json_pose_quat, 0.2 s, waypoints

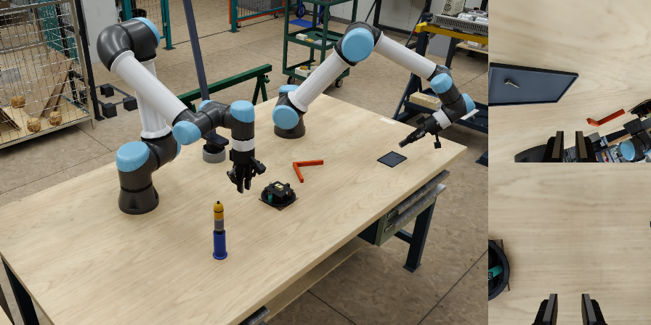R 404 -203 151, 2 0 -100, -2 -100 0, 24. L 580 551 102, -53 -56 -64, 46 -82 34, 11. Camera 1393 -1133 1067, -62 59 -52, 68 73 0
{"right": {"position": [0.404, -0.203, 0.151], "rotation": [0.000, 1.000, -0.008, 0.011], "gripper": 0.024}, "left": {"position": [0.580, 0.551, 0.102], "rotation": [0.253, 0.890, 0.163, -0.342], "gripper": 0.011}}

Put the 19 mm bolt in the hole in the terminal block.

{"right": {"rotation": [0.001, 1.000, -0.008, 0.010]}, "left": {"position": [0.591, 0.598, 0.091], "rotation": [0.222, 0.841, 0.290, -0.400]}}
